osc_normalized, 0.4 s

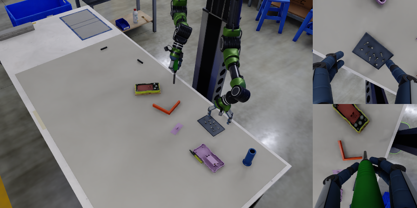R 389 129 1000, 1 -1 -100, -96 -29 0, 21, tips 0 -19 145, 12 19 146, -12 20 146. L 363 504 864, -1 -1 -100, 49 -87 0, 99, tips 0 59 146, 12 -57 147, -12 -57 147. Base. Camera 1231 1050 1995, -42 -55 -73, -80 61 0

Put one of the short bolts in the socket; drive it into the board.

[-0.001, -0.039, 0.005, 0.010, 0.000, 0.000, 0.90, 0.000, 0.000, 0.000, 0.000, 0.000, 0.000, 0.000, 0.000, 0.000, 0.000, -0.034, 0.020, 0.010, 0.000, 0.000, -0.57, 0.000, 0.000, 0.000, 0.000, 0.000, 0.000, 0.000, 0.000, 0.000, 0.000, -0.017, -0.001]
